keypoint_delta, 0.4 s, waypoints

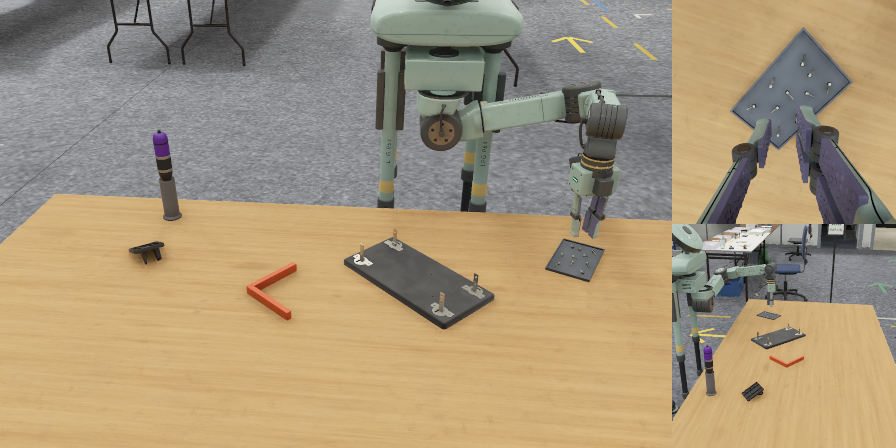R 535 693 1187, 0 100 0, 98 0 19, 24. Base. Camera 788, 0 50 87, 100 1 0

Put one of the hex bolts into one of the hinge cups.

R492521494512499519486499480 B500500500
